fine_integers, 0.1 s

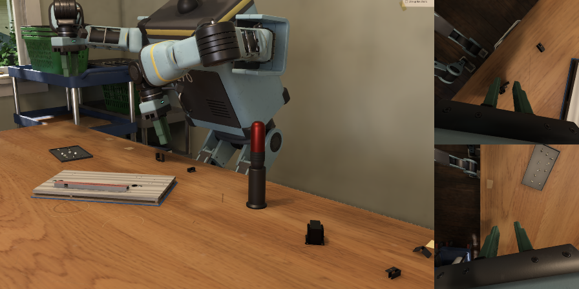R 401 -300 234, 0 1 -100, 94 34 0, 30. L 350 133 69, -14 24 -96, 87 49 0, 25. Base. Camera 1190 1173 409, -69 -68 -26, -70 71 0
40059,-30039,23435,-18025,-25667,-57,3042,34956,13277,6932,-14636,-24951,-2005,2549,0,0,0

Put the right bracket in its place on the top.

40058,-30029,23440,-18024,-25670,-56,3042,35093,13364,6451,-16555,-24236,-1548,1789,0,0,0
